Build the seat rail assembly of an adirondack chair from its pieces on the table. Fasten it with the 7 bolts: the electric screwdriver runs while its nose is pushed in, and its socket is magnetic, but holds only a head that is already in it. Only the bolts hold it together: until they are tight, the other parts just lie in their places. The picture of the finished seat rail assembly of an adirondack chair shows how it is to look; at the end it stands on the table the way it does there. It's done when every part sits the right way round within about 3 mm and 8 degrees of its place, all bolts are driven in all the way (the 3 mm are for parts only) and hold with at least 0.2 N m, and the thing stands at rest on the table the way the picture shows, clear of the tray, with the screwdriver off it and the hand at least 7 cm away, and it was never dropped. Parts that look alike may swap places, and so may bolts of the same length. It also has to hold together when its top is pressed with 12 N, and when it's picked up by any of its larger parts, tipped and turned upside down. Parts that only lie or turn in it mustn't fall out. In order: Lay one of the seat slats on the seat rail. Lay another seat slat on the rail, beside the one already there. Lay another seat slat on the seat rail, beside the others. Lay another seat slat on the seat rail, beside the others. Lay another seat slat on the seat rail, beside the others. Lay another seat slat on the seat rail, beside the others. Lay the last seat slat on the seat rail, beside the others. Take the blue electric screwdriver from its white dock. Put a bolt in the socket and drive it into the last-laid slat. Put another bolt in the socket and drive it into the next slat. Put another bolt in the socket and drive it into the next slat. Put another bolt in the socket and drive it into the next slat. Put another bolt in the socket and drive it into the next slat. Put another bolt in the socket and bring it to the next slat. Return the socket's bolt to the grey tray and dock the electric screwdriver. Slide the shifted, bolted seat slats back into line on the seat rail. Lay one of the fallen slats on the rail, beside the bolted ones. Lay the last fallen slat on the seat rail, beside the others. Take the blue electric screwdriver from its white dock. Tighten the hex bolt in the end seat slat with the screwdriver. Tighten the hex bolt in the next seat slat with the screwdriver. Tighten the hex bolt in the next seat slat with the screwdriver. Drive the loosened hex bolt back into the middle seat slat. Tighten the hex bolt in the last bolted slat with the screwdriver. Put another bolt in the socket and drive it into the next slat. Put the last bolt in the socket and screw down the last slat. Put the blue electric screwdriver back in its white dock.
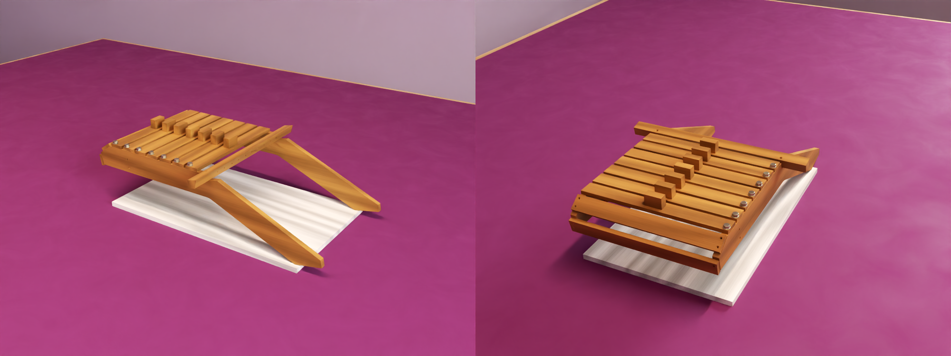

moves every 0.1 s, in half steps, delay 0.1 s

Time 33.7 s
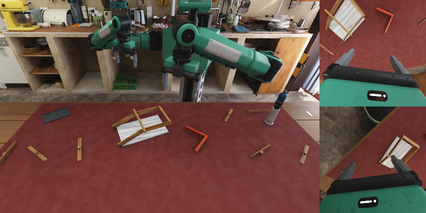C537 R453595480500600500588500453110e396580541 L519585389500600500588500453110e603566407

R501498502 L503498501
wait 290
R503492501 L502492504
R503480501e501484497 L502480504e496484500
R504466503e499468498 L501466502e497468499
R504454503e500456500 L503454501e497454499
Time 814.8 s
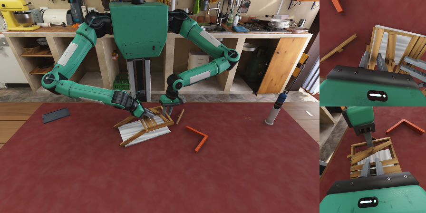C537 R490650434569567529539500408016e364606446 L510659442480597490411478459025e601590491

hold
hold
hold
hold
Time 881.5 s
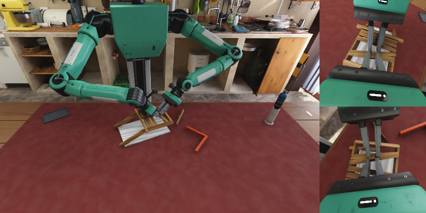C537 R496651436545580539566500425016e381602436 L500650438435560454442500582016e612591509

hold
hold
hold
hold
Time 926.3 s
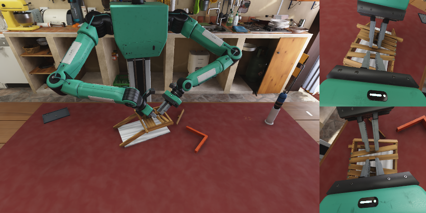C537 R493651434547580537562500421016e377602437 L500650438435559453442500581017e612591510

hold
hold
hold
hold
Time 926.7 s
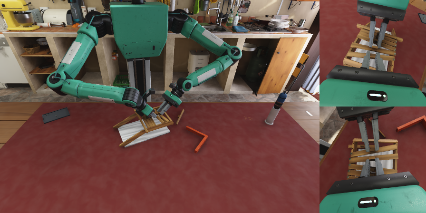C537 R493651434547580537562500421016e377602437 L500650438435559453442500581017e612591510

hold
hold
hold
hold
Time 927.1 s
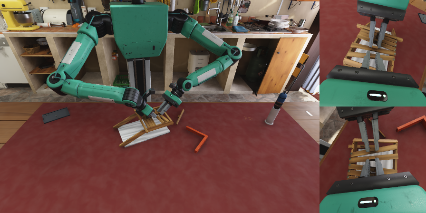C537 R493651434547580537562500421016e377602437 L500650438435559453442500581017e612591510

hold
hold
hold
hold
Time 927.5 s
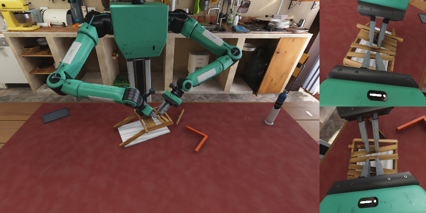C537 R493651434547580537562500421016e377601437 L500650438435559453442500581017e612591510

hold
hold
hold
hold
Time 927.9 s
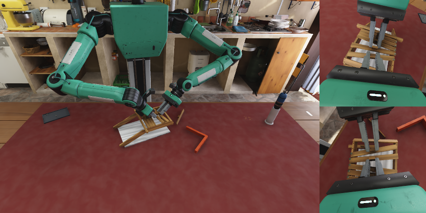C537 R493651434547580537562500421016e377601437 L500650438435559453442500581017e612591510

hold
hold
hold
hold
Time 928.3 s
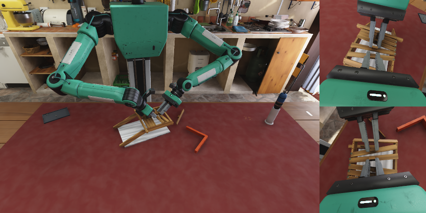C537 R493651434547580537562500421016e377601437 L500650438435559453442500581017e612591510

hold
hold
hold
hold
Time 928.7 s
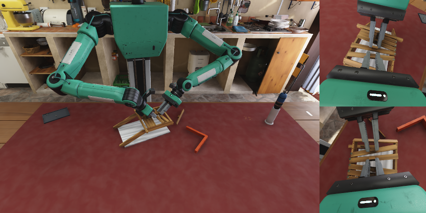C537 R493651434547580537562500421016e377601437 L500650438435559453442500581017e612591510

hold
hold
hold
hold
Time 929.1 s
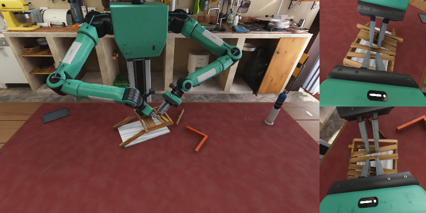C537 R493651434547580537562500421016e377601437 L500650438435559453442500581017e612591510

hold
hold
hold
hold
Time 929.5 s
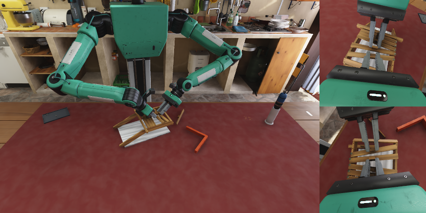C537 R493651434547580537562500421016e377601437 L500650438435559453442500581017e612591510

hold
hold
hold
hold
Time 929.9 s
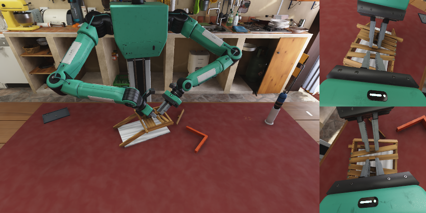C537 R493651434547580537562500421016e377601437 L500650438435559453442500581017e612591510

hold
hold
hold
hold
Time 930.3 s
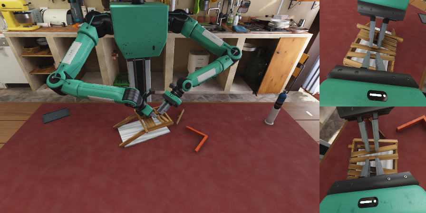C537 R493651434547580537562500421016e377601437 L500650438435559453442500581017e612591510

hold
hold
hold
hold
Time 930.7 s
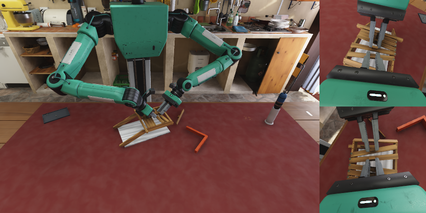C537 R493651434547580537562500421016e377601437 L500650438435559453442500581017e612591510

hold
hold
hold
R496500495
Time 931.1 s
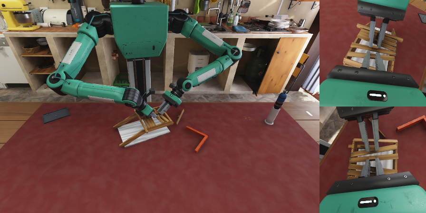C537 R493651434547580537562500421016e377601437 L500650438435559453442500581017e612591510

R496500497
R499500498
R500500500
R502500504
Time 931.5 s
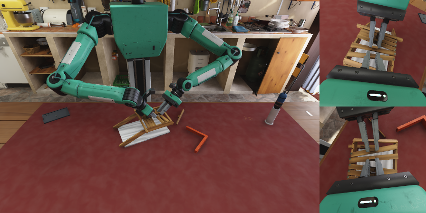C537 R493651434546581537562500421016e377601437 L500650438435559453442500581017e612591511

hold
hold
R501498502
hold
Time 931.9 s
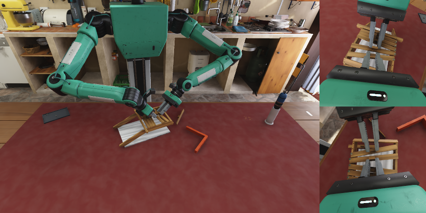C537 R493651434546581536562500421016e377601437 L500650438435559453442500581017e612591511

hold
hold
hold
hold
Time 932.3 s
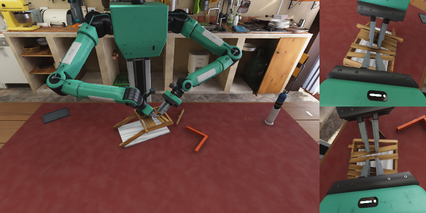C537 R493651434546581536562500421016e377601437 L500650438435559453442500581017e612591511

hold
hold
hold
hold
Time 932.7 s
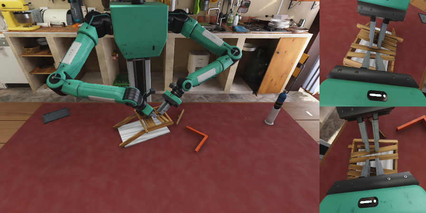C537 R493651434546581536562500421016e377601437 L500650438435559453442500581017e612591511

hold
hold
hold
hold
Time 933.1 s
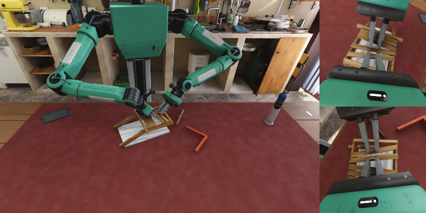C537 R493651434546581536562500421016e377601437 L500650438435559453442500581017e612591511

hold
hold
hold
hold
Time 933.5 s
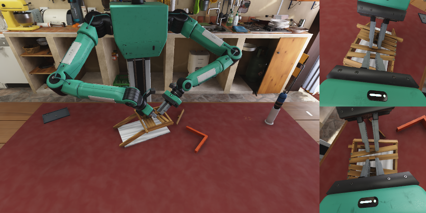C537 R493651434546581536562500421016e377601437 L500650438435559453442500581017e612591511

hold
hold
hold
hold
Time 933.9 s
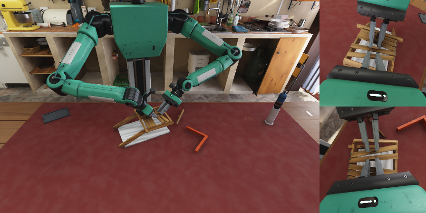C537 R493651434546581536562500421016e377601437 L500650438435559453442500581017e612591511

hold
hold
hold
hold
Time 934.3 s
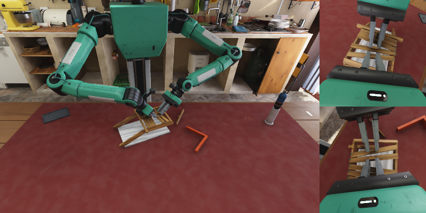C537 R493651434546581536562500421016e377601437 L500650438435559453442500581017e612591511

hold
hold
hold
hold
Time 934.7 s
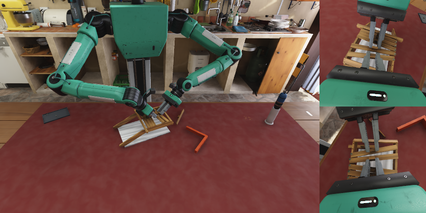C537 R493651434546581536562500421016e377601437 L500650438435559453442500581017e612591511

hold
hold
hold
hold
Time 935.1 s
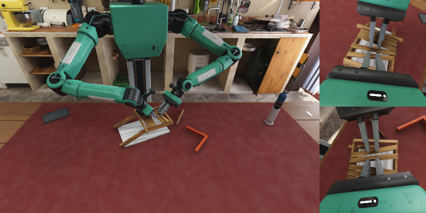C537 R493651434546581536562500421016e377601437 L500650438435559453442500581017e612591511

hold
hold
hold
hold
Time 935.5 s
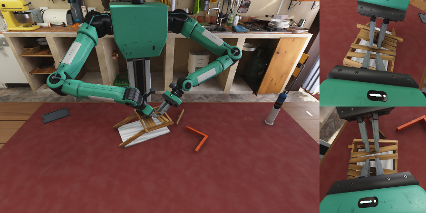C537 R493651434546581536562500421016e377601437 L500650438435559453442500581017e612591511

hold
hold
hold
hold
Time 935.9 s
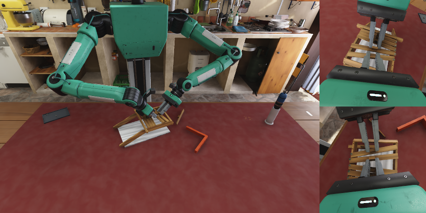C537 R493651434546581536562500421016e377601437 L500650438435559453442500581017e612591511

hold
hold
hold
R501498502500500500515
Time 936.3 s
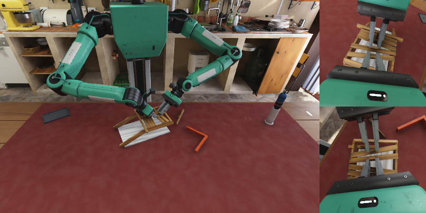C537 R493651434546581536562500421016e377601437 L500650438435559453442500581017e612591511

R501498502500500500514
R500500500
hold
hold
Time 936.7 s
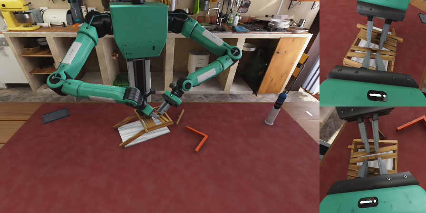C537 R493651434546581536562500421030e378601436 L500650438435559453442500581017e612591511

hold
hold
hold
R501498502
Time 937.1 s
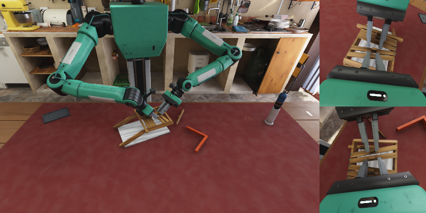C537 R493651434546581536562500421030e378602436 L500650438435559453442500581017e612591511

R502496504500502500500
R504492505500504500500
R504492505500506500500
R505494506500506500500
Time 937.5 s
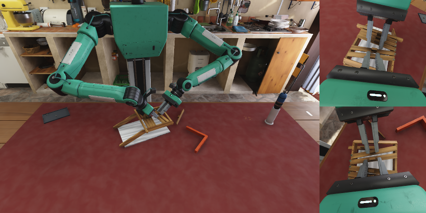C537 R494650435547581535560500420030e378601436 L500650438435559453442500581017e612591511

R505498506500506500500
R507500505499506498500
R506502504
R501502502500502500500
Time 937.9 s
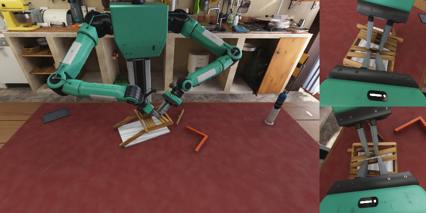C537 R495650436549581533557499418030e378602437 L500650438435559453442500581017e612591511

hold
hold
R501498502500500500494
R501500502
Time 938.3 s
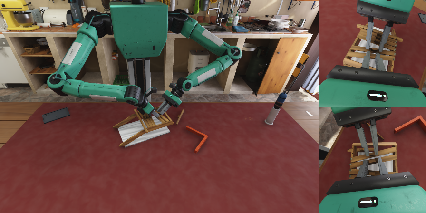C537 R495650436549581533556500417029e378602437 L500650438435559453442500581017e612591511

hold
hold
R500500500500500500483
hold
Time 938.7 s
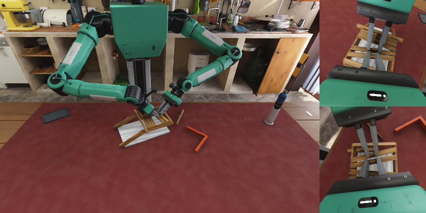C537 R495650436549581533556500417017e378602437 L500650438435559453442500581017e612591511

hold
R499498498500500500492
R499498498500500500492
hold
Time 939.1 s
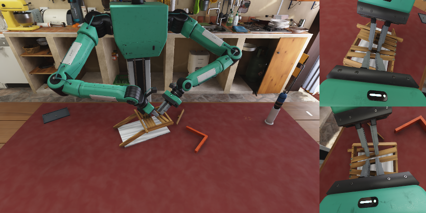C537 R495650436549581533556500417016e378602437 L500650438435559453442500581017e612591511

hold
hold
hold
hold
